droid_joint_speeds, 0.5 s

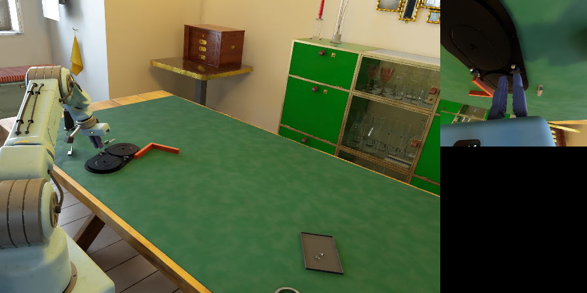R joints -58 67 -5 54 -34 65 23, 506 542 52, 29 -11 -95, -37 90 -22, 10. Torso joints 491. Base. Camera -91 -594 640, 69 59 -42, 68 -73 8

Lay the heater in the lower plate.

[0.00, -0.03, 0.00, 0.01, 0.00, 0.03, -0.02, 0.86, 0.000, 0.000, 0.000, 0.000]
